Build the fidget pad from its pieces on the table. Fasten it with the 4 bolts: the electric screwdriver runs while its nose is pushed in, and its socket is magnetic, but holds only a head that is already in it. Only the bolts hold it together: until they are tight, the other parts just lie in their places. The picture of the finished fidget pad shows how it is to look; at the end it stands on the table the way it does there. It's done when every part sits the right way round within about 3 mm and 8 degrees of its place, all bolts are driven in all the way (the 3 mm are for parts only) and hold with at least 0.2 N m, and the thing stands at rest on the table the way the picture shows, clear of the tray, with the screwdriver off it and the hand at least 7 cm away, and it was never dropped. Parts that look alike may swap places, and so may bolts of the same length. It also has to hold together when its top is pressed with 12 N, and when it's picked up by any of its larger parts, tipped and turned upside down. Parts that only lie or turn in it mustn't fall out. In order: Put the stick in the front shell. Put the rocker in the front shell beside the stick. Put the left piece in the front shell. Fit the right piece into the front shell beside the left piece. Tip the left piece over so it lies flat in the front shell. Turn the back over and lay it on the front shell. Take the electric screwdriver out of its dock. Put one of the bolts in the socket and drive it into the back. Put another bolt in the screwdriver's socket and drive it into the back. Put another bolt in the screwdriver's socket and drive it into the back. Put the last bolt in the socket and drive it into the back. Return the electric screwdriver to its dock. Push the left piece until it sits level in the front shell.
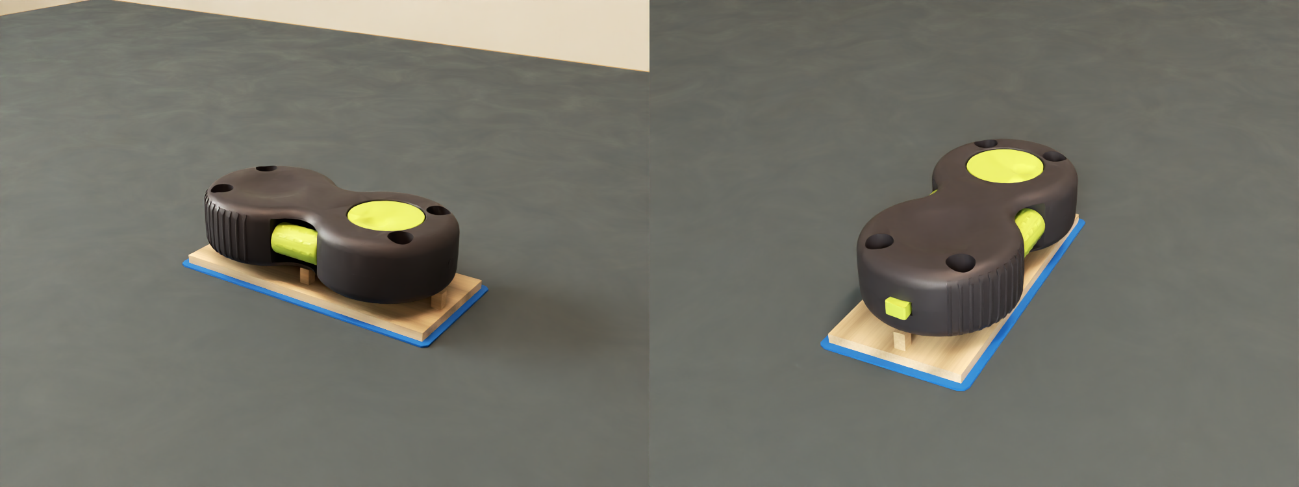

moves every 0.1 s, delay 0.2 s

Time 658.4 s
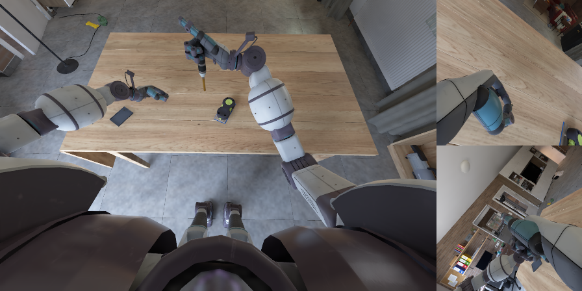C568 R471586365416495447447498584000t586616598i532546579m507544572e582639281 L432669390587549495525447419000t524451633i528435635m508445583e348582275

L535493497505513485500
L536492497505513485500
L537491497505514486500
L537489496505514486500
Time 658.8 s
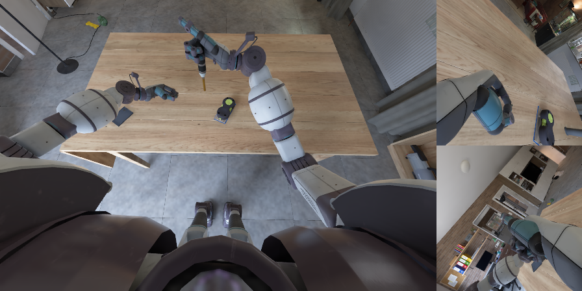C568 R471586365416495447447498585000t586616598i532546579m507544572e582639281 L447665389593532481499451413000t524451633i528435635m508445583e356595275

L536488494505513486500e528525511
L536488491504513486500
L537485490505513486500
L538488487505514486500
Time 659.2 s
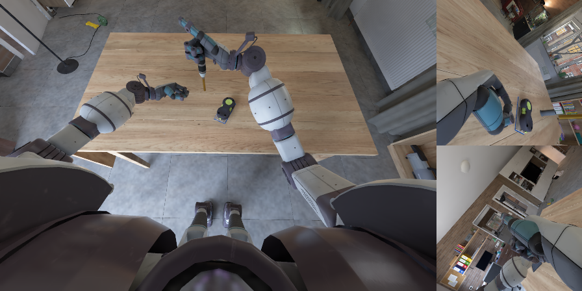C568 R471587365416495447447498584000t586616598i532546579m507544572e582639281 L462660386592516465473460412000t524451633i528435635m508445583e367608279

L537488485505514486500
L535486487504513487500e528517513
L533487488503511488500
L527487491503509491500
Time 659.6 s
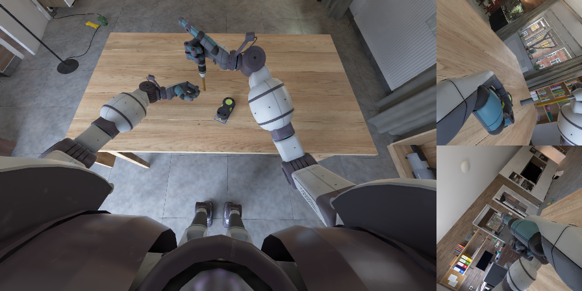C568 R471587365416495446447498584000t586616598i532546579m507544572e582639281 L477654381586502448451474417000t524451633i528435635m508445583e379617283

L518488492502506494500
L509490495501503497500
L504494497
L501496499
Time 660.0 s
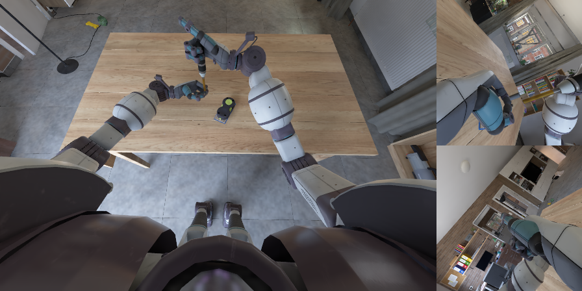C568 R470586365416495446447498584000t586616598i532546579m507544572e582639281 L486648376579495439439483422000t524451633i528435635m508445583e387621287

hold
hold
hold
hold
hold
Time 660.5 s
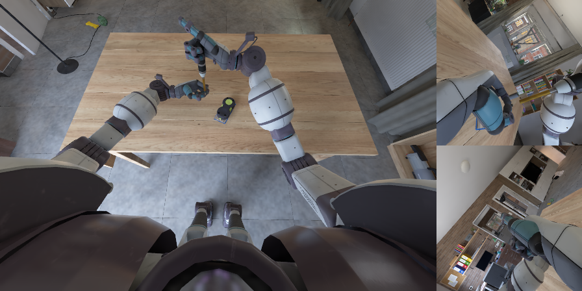C568 R471586365416495447447498584000t586616598i532546579m507544572e582639281 L487647376579494439439484423000t524451633i528435635m508445583e387621287

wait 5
Lt502496499
hold
Lt502496498
Lt501497498
hold
hold
